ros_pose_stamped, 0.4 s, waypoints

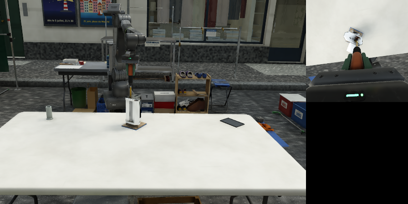R 508 6 1125, -1 0 -100, -29 -96 0, 29. Base. Camera 2295 -313 1518, -92 25 -31, 25 97 2
pose: {position: {x: 0.5081, y: 0.0055, z: 1.1249}, orientation: {x: 0.989, y: -0.145, z: -0.007, w: 0.001}}
gripper: {position: 0.0294}
base: {forward: 0.0000, left: 0.0000, turn_left: 0.000}

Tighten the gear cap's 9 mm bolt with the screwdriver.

pose: {position: {x: 0.5078, y: 0.0063, z: 1.1201}, orientation: {x: 0.989, y: -0.145, z: -0.007, w: 0.002}}
gripper: {position: 0.0000}
